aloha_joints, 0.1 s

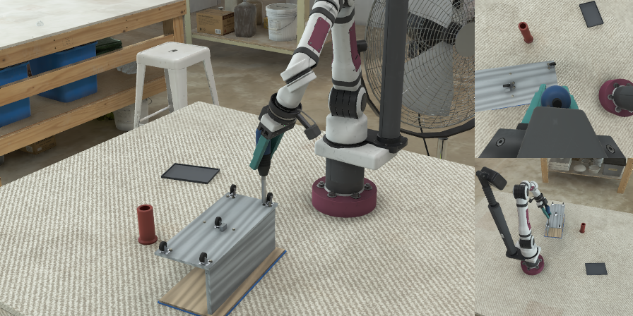R joints -12 11 111 -50 81 96, 320 -34 235, -4 -44 -90, -100 8 1, 32. Camera 1475 824 887, -71 -57 -41, -61 79 -3
[-0.212, 0.192, 1.946, -0.865, 1.414, 1.675, 0.40]

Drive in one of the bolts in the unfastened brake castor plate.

[-0.212, 0.188, 1.960, -0.861, 1.394, 1.691, 0.00]
